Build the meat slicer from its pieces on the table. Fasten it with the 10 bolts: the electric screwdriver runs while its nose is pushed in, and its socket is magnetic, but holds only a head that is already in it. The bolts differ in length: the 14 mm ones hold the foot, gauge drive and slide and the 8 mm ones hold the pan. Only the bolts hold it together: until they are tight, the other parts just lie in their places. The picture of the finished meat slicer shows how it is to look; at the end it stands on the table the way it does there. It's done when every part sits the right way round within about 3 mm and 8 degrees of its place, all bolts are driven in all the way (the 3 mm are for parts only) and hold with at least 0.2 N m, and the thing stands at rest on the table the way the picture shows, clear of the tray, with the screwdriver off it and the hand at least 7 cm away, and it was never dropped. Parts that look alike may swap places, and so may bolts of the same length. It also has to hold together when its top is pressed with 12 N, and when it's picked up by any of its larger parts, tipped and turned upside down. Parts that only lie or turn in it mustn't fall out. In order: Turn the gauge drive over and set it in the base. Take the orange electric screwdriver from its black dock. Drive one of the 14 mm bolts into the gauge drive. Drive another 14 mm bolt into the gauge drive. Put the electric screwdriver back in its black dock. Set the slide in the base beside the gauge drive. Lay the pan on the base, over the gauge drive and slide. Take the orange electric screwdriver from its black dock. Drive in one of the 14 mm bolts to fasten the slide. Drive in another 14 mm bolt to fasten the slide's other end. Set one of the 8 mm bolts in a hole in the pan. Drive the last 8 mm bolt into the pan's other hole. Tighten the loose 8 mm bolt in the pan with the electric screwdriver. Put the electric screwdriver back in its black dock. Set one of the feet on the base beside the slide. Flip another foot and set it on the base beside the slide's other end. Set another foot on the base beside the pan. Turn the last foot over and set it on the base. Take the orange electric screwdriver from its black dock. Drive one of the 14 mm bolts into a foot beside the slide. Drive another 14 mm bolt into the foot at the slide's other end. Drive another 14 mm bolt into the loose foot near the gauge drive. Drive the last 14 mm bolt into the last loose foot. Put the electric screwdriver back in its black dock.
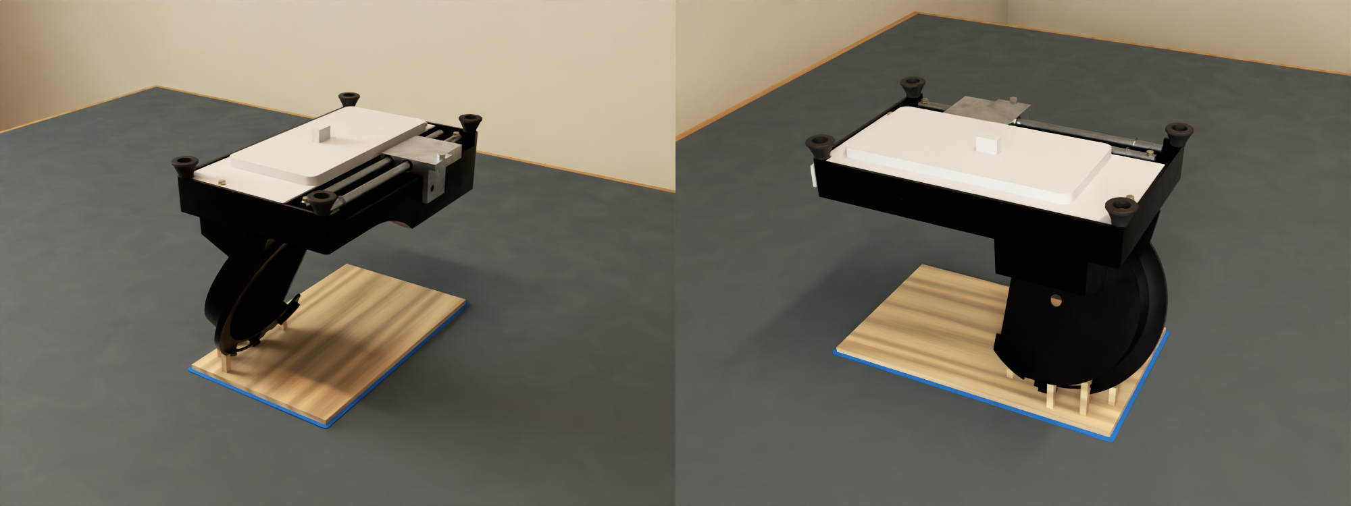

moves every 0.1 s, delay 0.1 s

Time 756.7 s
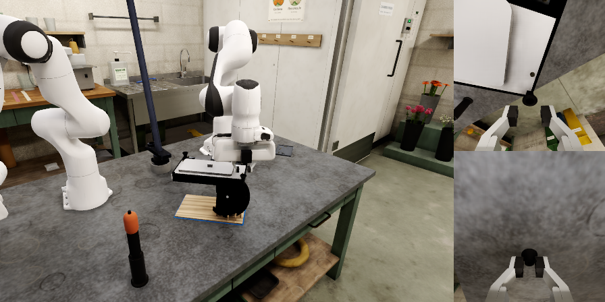C525 R311654405504600500557498582015e354508445 L514607447499600497599501510030e503510559

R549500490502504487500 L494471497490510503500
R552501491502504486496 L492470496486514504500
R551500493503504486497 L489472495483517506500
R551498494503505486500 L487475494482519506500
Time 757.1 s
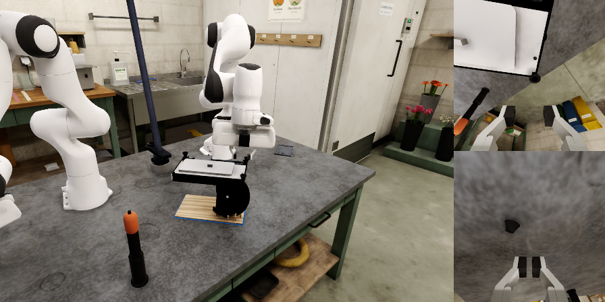C525 R330653400521598502561485578002e356507448 L511595446492598482599507492037e501506568

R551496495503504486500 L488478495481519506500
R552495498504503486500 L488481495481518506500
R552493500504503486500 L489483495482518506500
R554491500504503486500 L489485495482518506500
